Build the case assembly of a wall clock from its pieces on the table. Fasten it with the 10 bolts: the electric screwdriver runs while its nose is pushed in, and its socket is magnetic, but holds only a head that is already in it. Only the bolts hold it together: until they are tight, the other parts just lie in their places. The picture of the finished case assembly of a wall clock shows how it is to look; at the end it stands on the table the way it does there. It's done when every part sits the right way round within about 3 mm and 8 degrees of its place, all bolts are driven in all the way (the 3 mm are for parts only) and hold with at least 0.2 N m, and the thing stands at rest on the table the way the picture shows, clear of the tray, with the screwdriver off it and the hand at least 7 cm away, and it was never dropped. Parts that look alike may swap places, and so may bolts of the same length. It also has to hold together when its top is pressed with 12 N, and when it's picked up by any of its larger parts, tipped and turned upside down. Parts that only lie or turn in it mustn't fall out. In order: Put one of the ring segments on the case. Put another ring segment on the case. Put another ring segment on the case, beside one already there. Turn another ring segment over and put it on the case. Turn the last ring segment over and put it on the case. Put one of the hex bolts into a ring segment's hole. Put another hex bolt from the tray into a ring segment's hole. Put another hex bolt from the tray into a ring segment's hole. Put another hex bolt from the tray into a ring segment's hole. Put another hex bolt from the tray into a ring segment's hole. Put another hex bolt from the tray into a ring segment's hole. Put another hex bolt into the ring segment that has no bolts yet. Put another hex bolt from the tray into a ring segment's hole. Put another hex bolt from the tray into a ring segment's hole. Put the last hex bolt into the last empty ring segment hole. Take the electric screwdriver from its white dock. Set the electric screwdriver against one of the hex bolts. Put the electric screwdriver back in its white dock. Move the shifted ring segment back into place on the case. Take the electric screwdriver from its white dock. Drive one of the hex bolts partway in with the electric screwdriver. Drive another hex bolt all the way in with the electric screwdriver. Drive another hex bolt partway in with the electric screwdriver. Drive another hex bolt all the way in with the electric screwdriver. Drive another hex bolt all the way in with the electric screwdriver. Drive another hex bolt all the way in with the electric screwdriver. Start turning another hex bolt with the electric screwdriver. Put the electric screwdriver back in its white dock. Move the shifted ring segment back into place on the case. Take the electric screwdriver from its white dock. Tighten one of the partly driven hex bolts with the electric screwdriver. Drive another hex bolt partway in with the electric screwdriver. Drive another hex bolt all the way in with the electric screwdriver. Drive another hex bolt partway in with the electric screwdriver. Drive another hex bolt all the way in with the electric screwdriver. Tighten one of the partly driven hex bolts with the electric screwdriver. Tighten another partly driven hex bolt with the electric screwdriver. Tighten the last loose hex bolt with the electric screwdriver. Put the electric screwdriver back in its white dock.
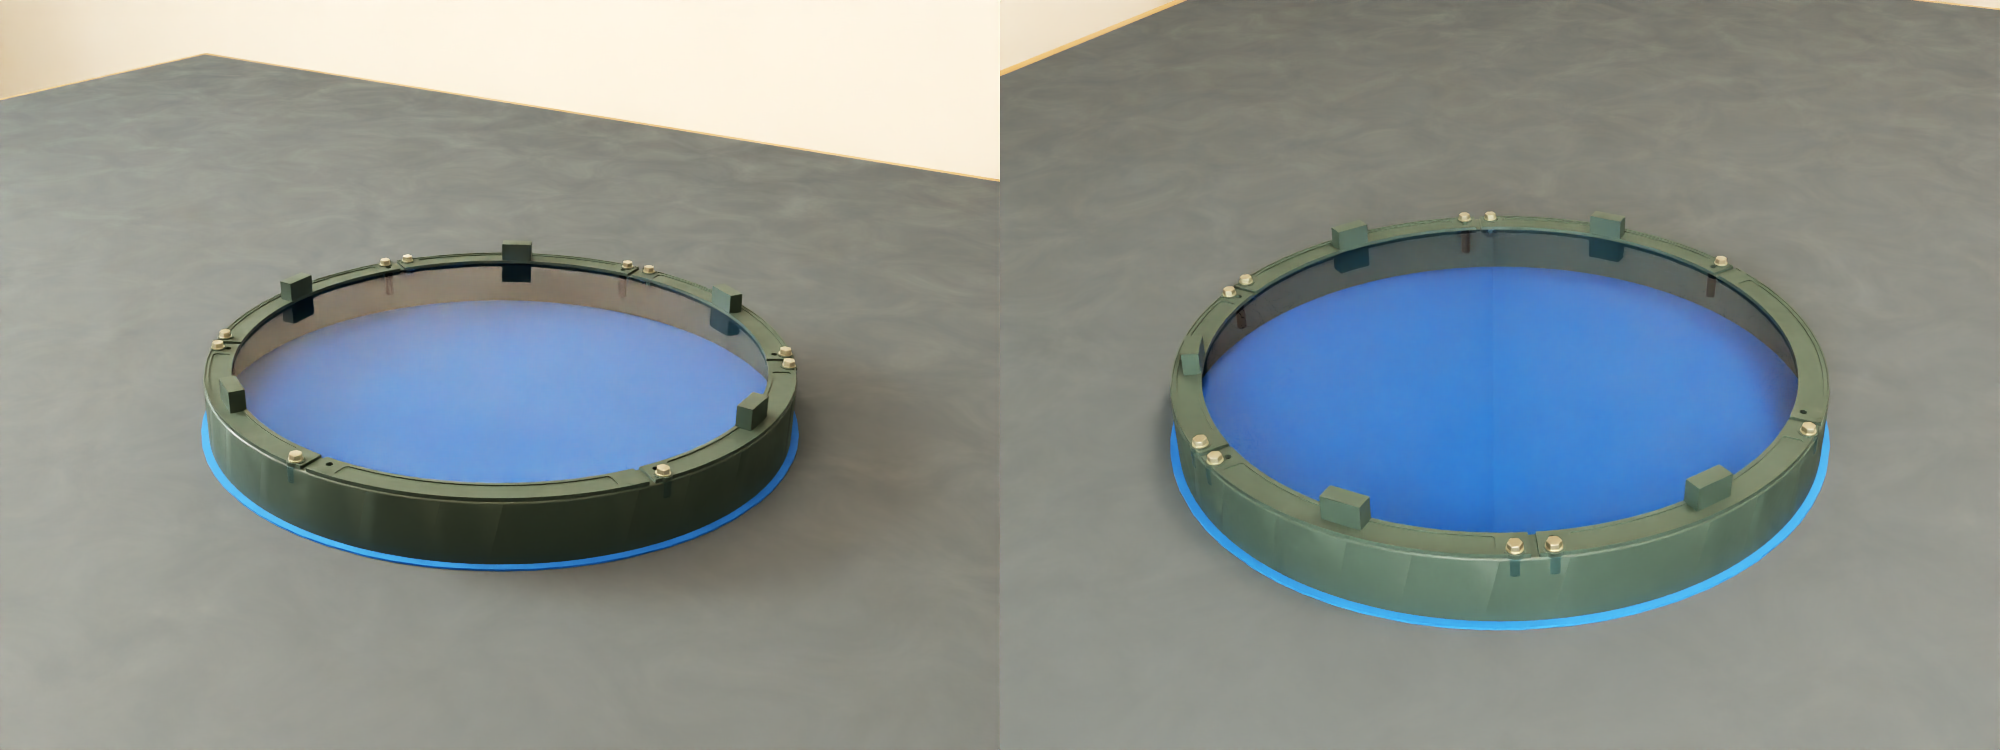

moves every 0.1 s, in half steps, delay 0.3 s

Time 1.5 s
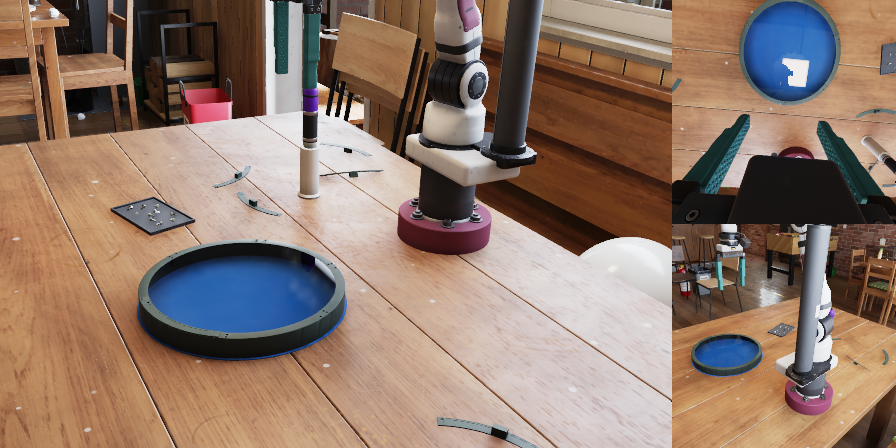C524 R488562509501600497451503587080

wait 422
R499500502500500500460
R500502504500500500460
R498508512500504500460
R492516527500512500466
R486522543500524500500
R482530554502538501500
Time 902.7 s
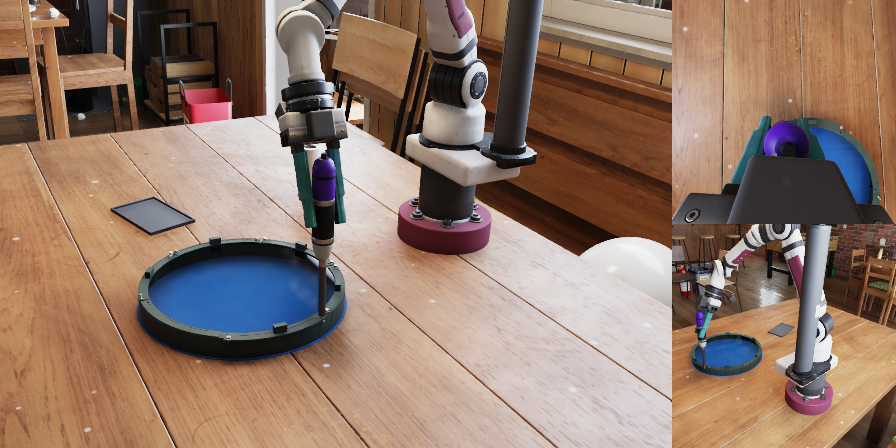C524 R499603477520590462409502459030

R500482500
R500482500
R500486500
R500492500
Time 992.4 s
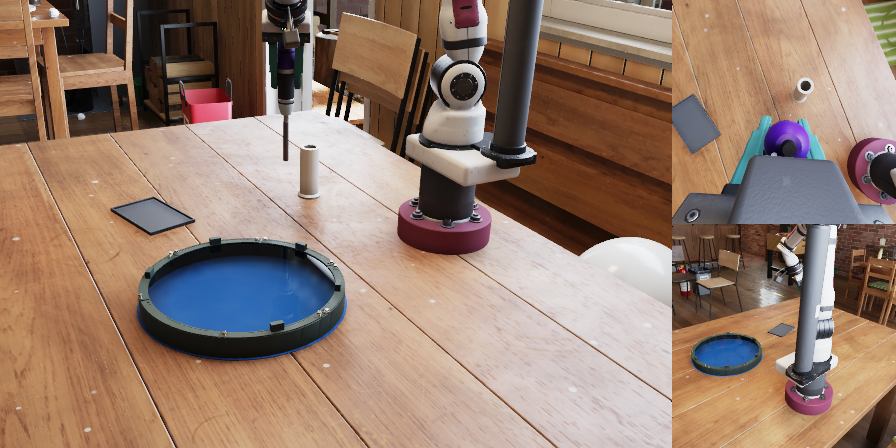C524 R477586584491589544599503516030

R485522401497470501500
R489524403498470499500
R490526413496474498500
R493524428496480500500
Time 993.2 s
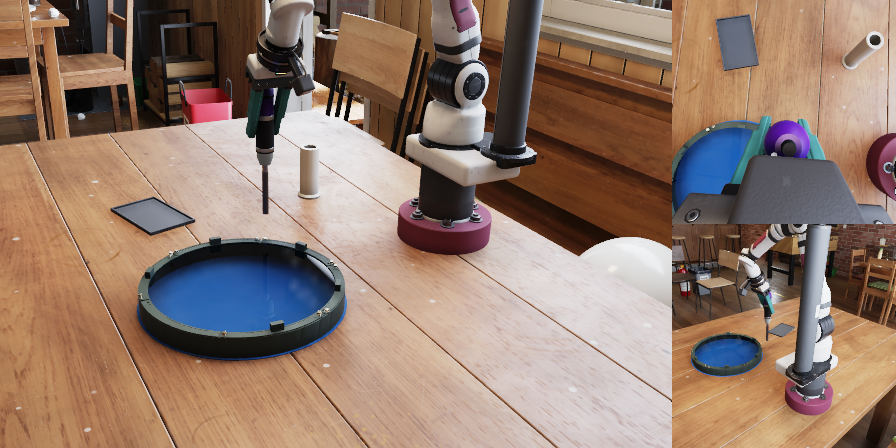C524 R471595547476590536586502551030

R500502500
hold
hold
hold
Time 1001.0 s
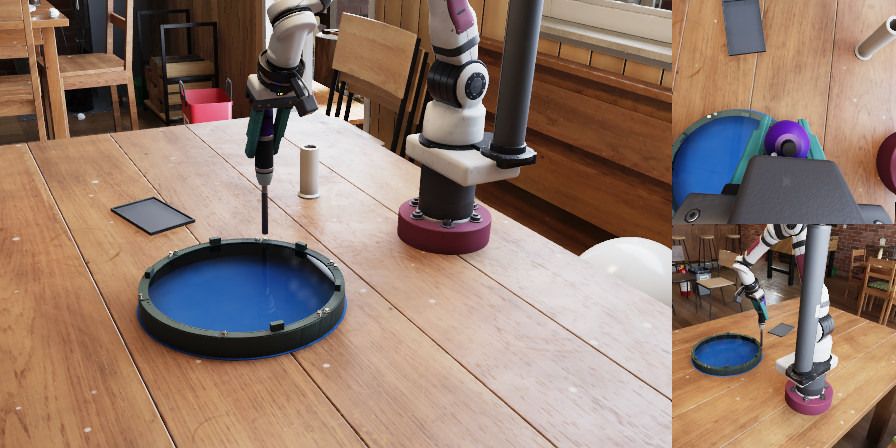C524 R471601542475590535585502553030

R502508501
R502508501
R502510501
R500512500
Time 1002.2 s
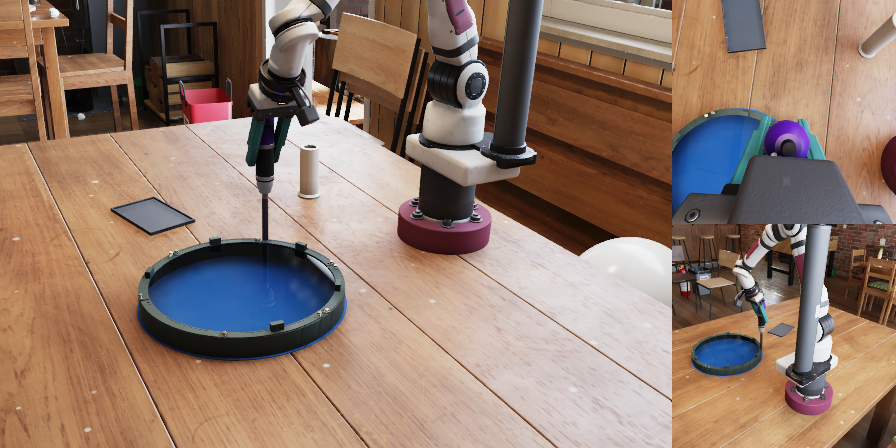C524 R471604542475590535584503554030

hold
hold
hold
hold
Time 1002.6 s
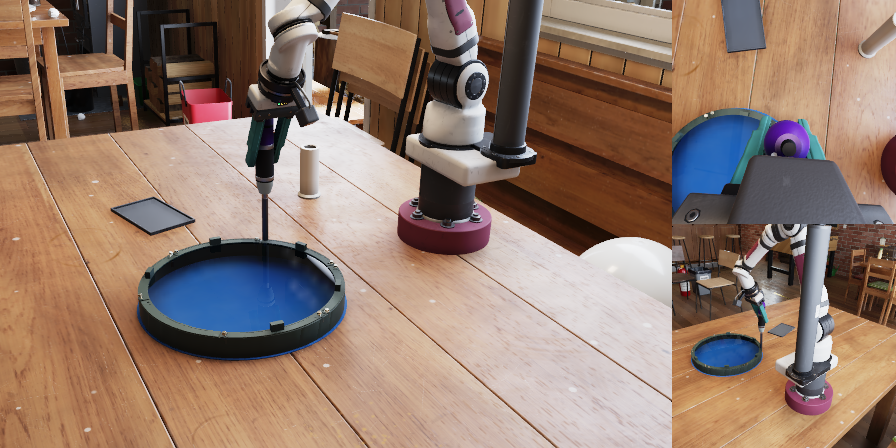C524 R471605542475590535584503554030

hold
hold
hold
hold
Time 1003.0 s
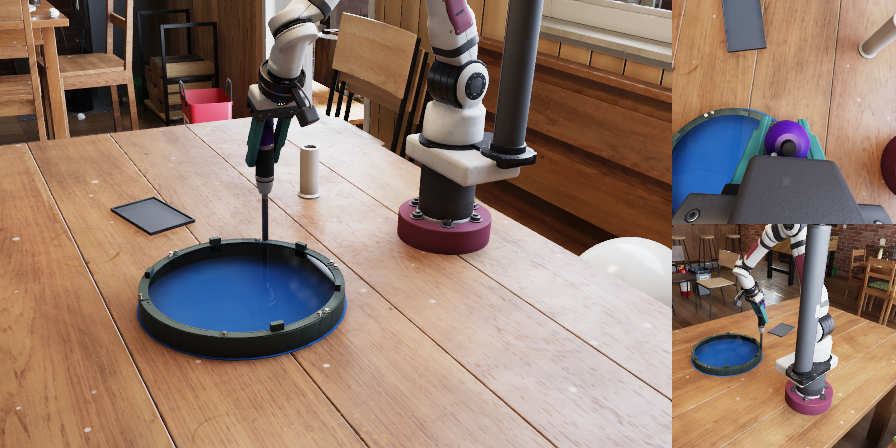C524 R471605542475590535584502554030

hold
R500508500
hold
R500498500500500500500
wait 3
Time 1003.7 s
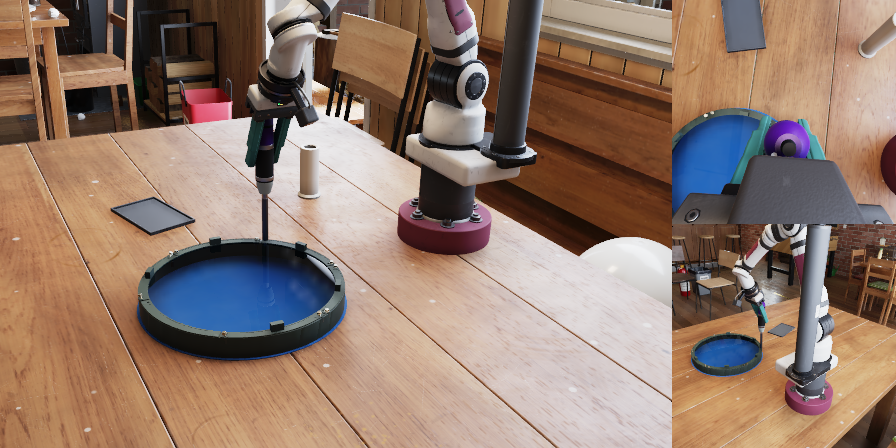C524 R471605542475590535584502554030

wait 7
R500496500
R500474500
R500458500
R503458499
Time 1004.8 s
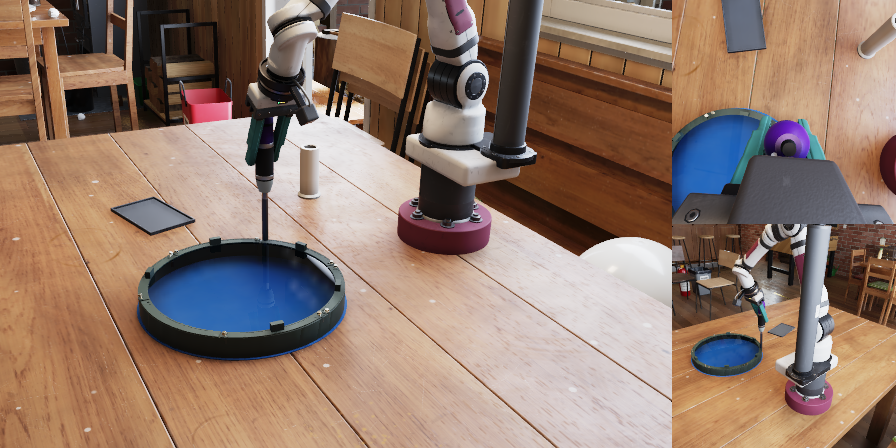C524 R471604542475590535584502554030

R506470497
R515480490
R529490479
R545498467
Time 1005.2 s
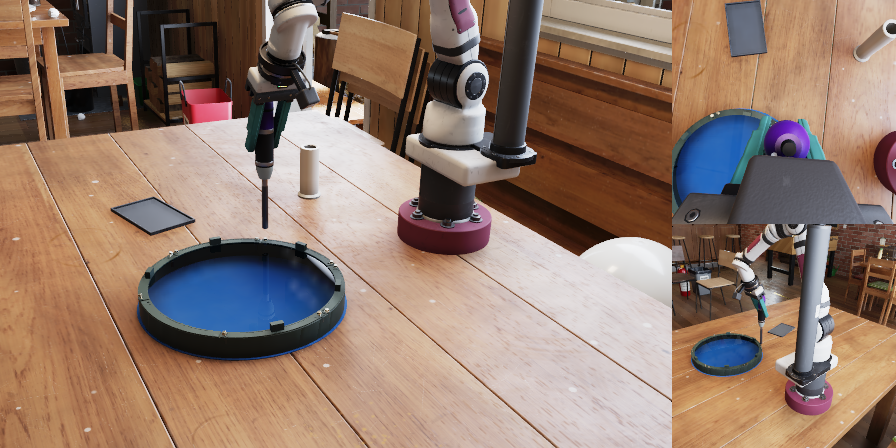C524 R472597542475590535584502554030

R560504457498498499500
R570504449
R577504446499498497500
R573504444499494497500
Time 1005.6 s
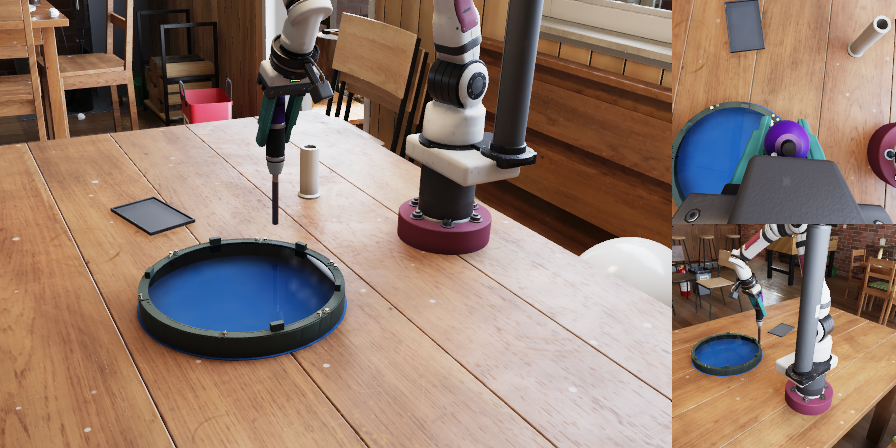C524 R478595538474590535584503554030

R563506450499492497500
R549510463500494500500
R534514475500496500500
R519516485
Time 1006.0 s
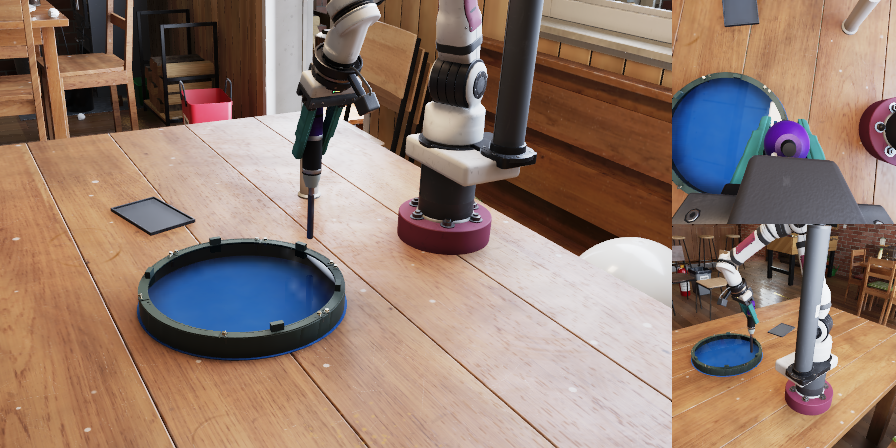C524 R493596526473590534582503556030

R508514493
R501510498
hold
hold
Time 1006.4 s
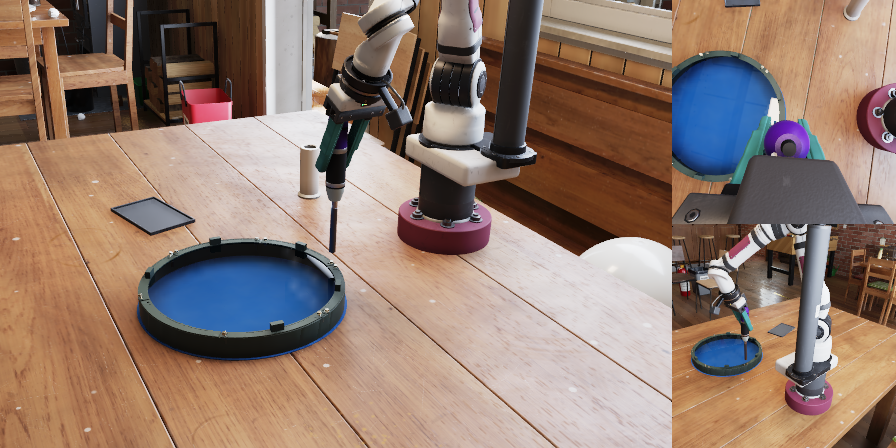C524 R500599520472590534580503559030

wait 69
R501500498
R502500496
R503502495
R503504495
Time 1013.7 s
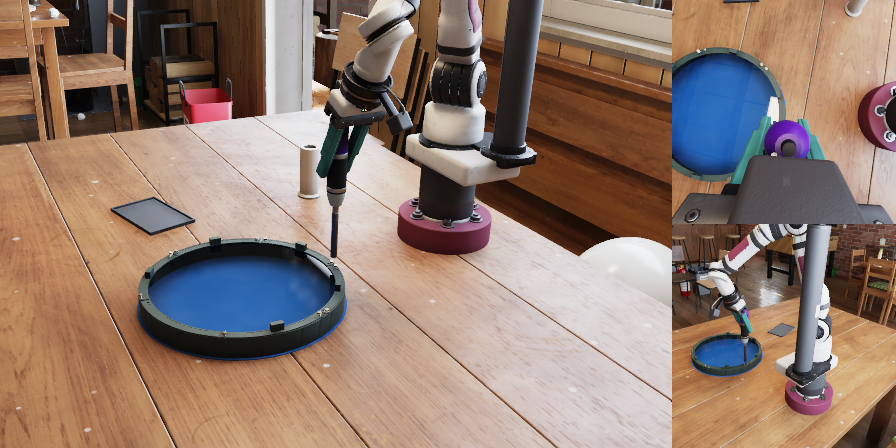C524 R500600520472590533580503559030

R502506496
R501506498
R501504498
R501504498
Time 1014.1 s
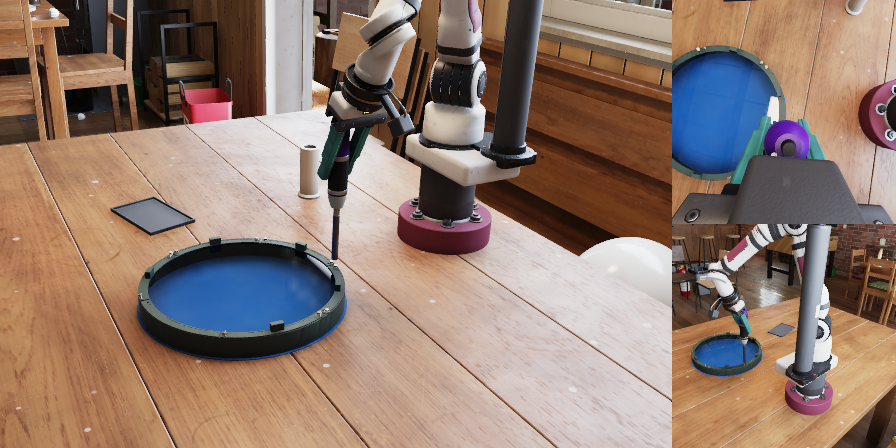C524 R501601519472590533580503559030

R500508500
R500508500
R500508500
R500510500
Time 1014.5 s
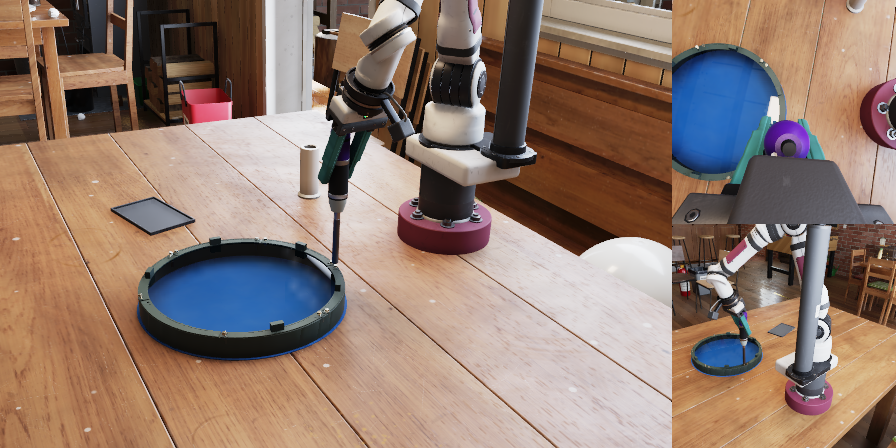C524 R501602519472590533580503559030

R499510502
R497508501
R497508501
R499498502502500501500
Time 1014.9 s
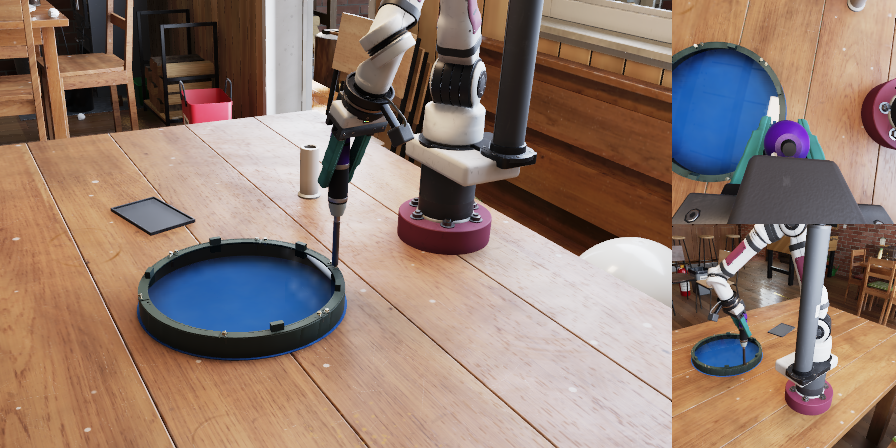C524 R501604519472590534580503559030

hold
hold
R500500500500500500500
hold
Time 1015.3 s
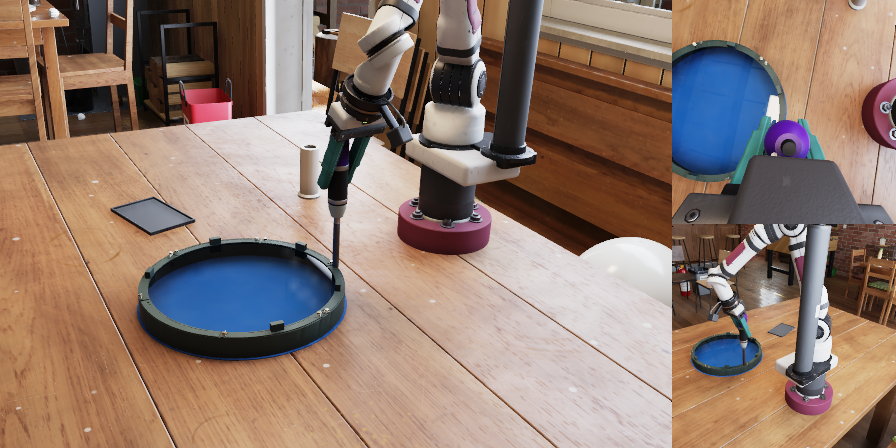C524 R501604519473590533580502559030

hold
hold
hold
hold
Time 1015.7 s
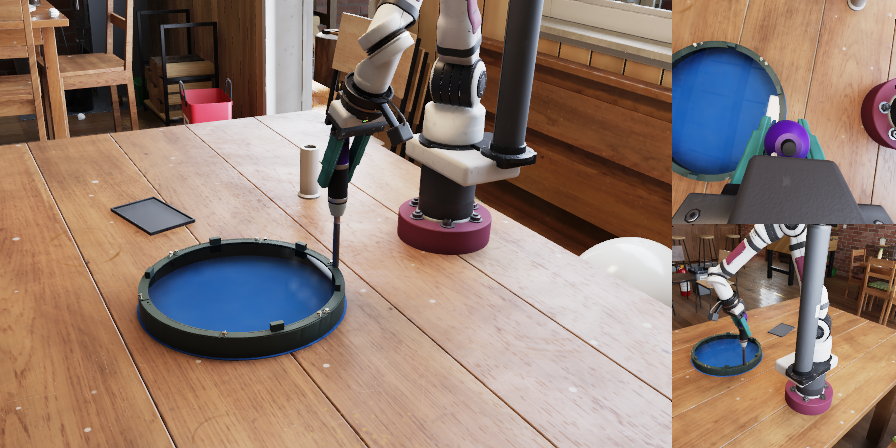C524 R501604519473590533580502559030

hold
R500498500
R499482502
R497460501
R499454502
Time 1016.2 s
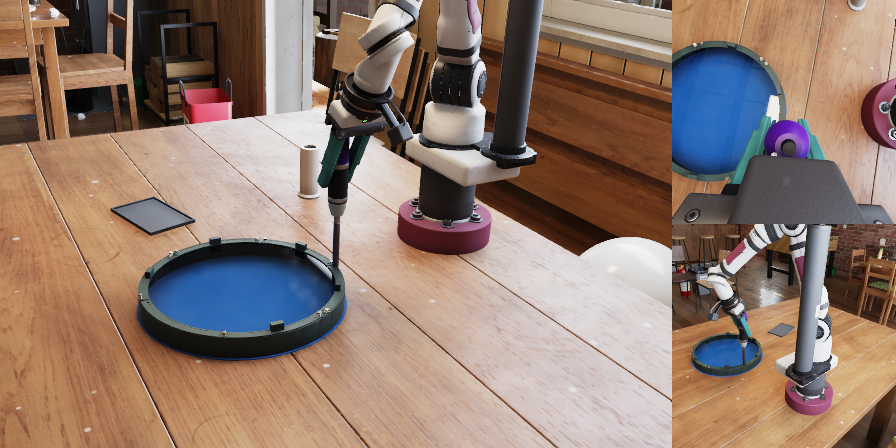C524 R501604519473590533580502559030

R499466502
R497486505
R495504509
R496514507
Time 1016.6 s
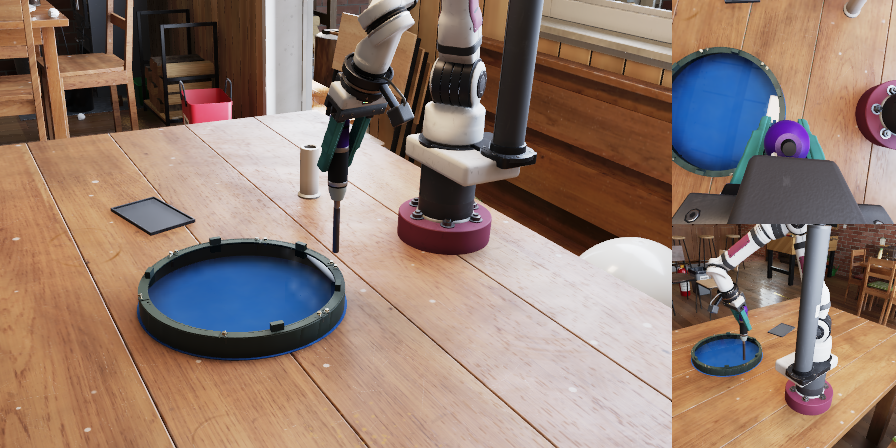C524 R501597519473590533580503559030

R498518504
R500514500
hold
R501500498
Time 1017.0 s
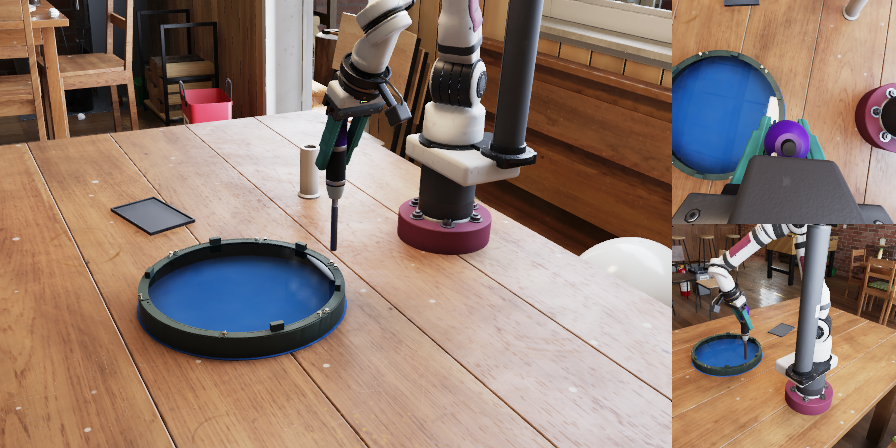C524 R500598521473590533580502559030

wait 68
R501500498
R501502498
R504504497
R505504496
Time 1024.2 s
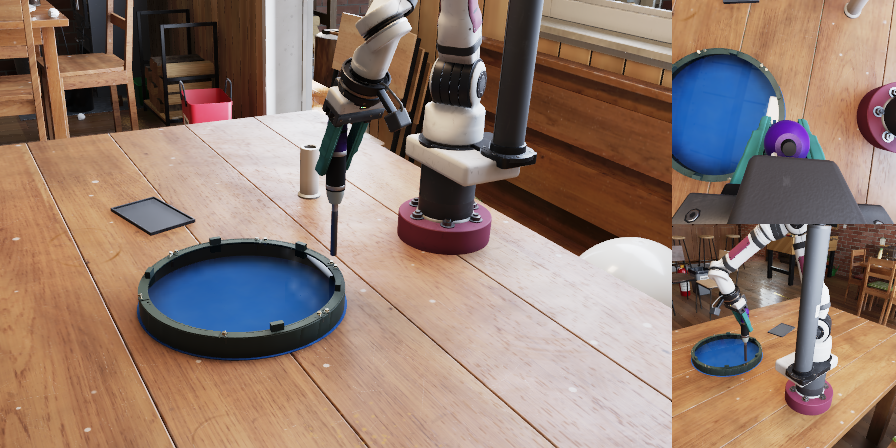C524 R500599521473590533580502559030

R506506494
R503508495
R502508496
R502508496
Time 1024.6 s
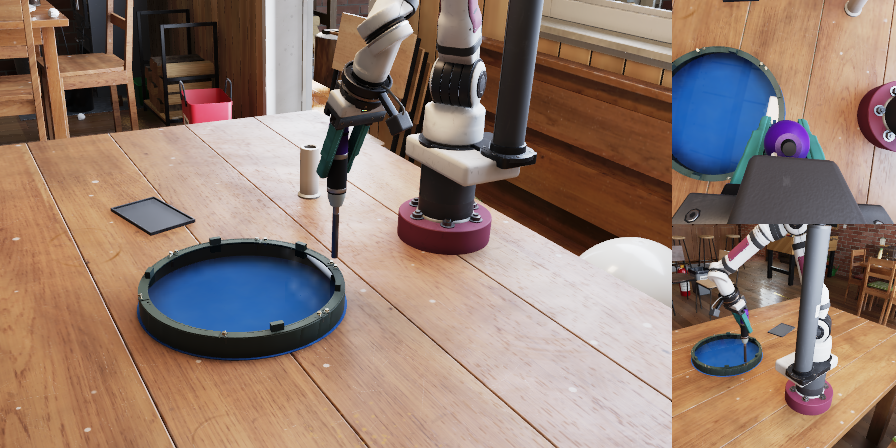C524 R501600520473590533580502559030

R501508498
R500506500
R500506500
R502506501
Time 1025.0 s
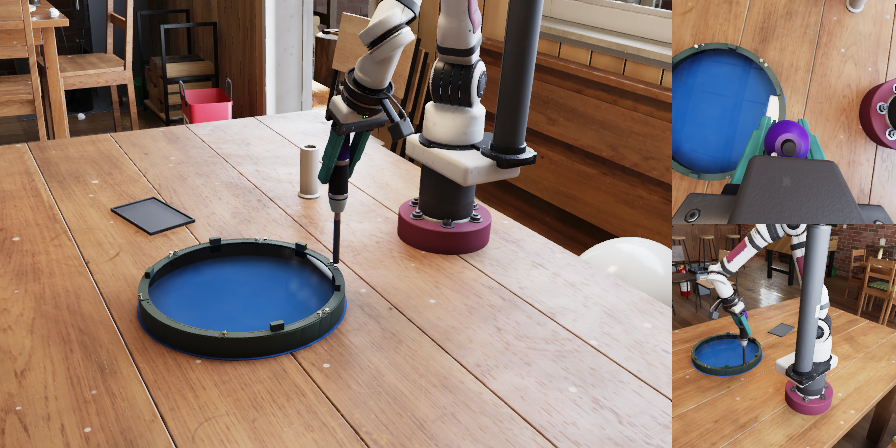C524 R501602519473590533580502559030

R500506500
R500508500
hold
R502506501
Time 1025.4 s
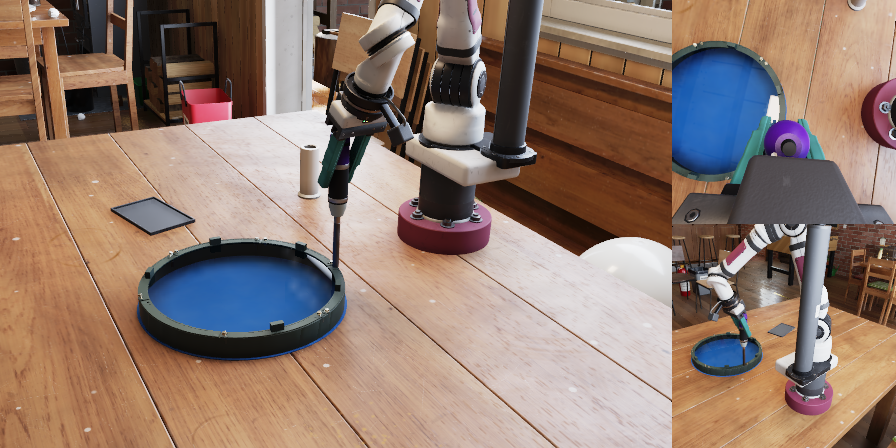C524 R501604519472590533580503559030

hold
R502506501
hold
hold
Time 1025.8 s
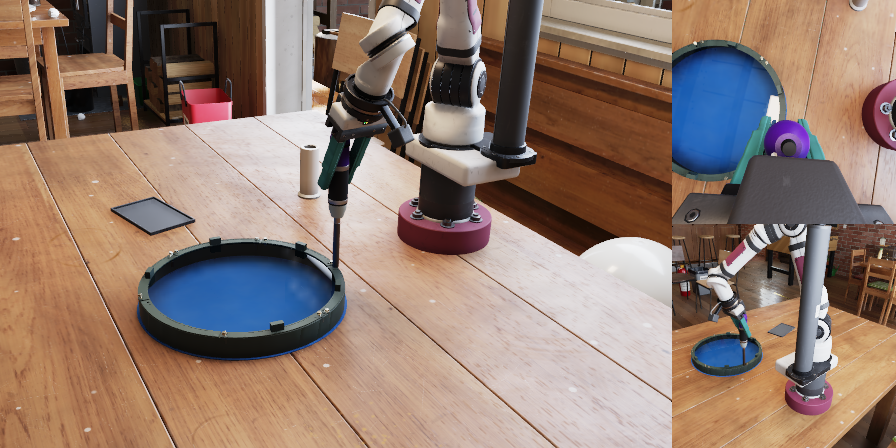C524 R501604519472590533580503560030

hold
hold
hold
hold
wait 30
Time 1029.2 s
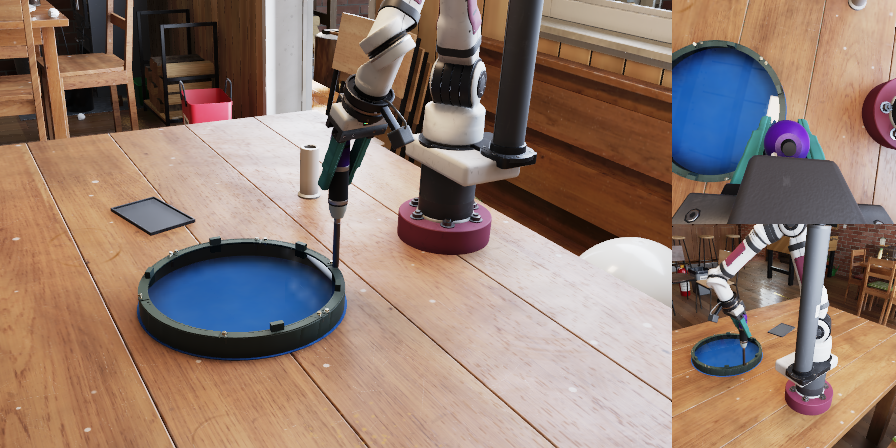C524 R501605519472590533580503560030

hold
hold
hold
hold
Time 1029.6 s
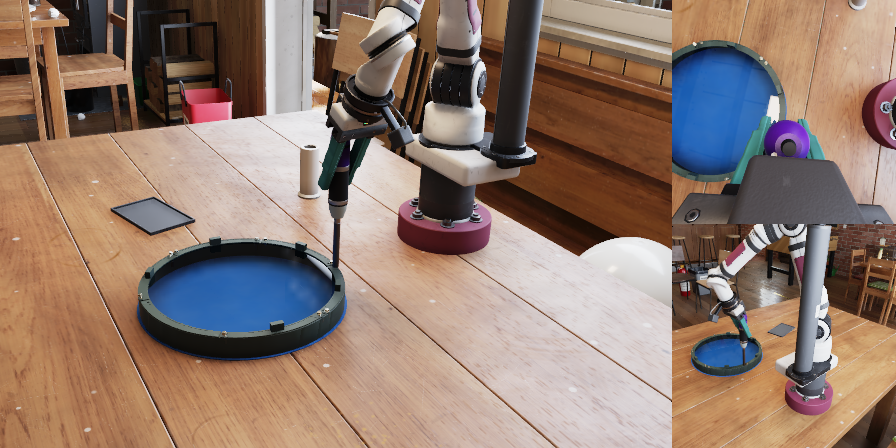C524 R501605519472590533580503560030

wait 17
R499504502
R499498502
R500486500
R499468497500498500500
R499454490
R495460472502494501500
R489474453502490501500
